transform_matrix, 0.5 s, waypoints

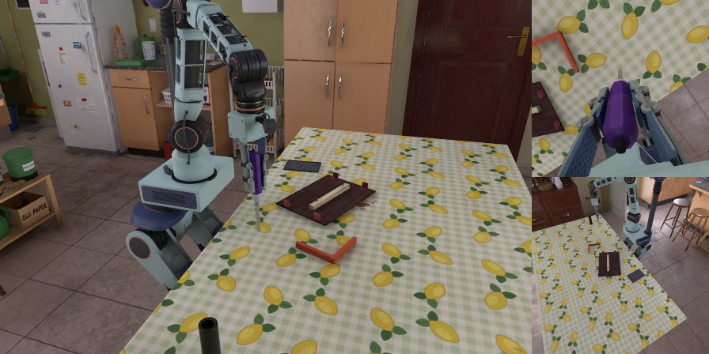R 341 -236 277, 1 3 -100, -41 -91 -3, 28. Base. Camera 677 -1083 726, -31 85 -43, 94 33 -3
matrix: 0.912 -0.409 0.015 0.341 -0.410 -0.912 0.027 -0.236 0.003 -0.030 -1.000 0.277; gripper: 0.028
base: 0.000 0.000 0.000

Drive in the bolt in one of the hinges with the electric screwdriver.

matrix: 0.968 -0.251 0.023 0.334 -0.252 -0.966 0.051 -0.049 0.010 -0.056 -0.998 0.255; gripper: 0.001
